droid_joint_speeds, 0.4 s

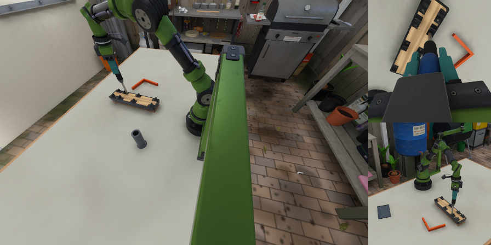R joints -12 32 -35 76 -8 87 -84, 486 -91 211, 7 -3 -100, 59 -81 7, 35. Camera -3 427 540, 14 -60 -78, -97 -23 0

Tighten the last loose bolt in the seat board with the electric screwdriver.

[0.17, 0.11, 0.05, -0.20, 0.02, 0.25, -0.19, 1.00]
